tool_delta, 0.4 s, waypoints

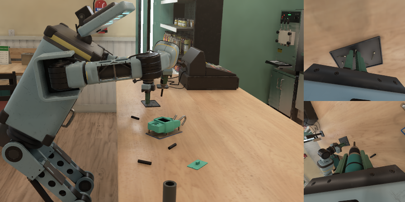R 74 339 1751, -6 77 64, 7 64 -76, 37. L -15 561 2095, 0 100 0, 32 0 95, 10. Base. Camera 578, 1 26 97, 100 -2 0

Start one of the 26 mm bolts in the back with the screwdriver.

R500499499500500500463 L500500502500500501496 B500500500
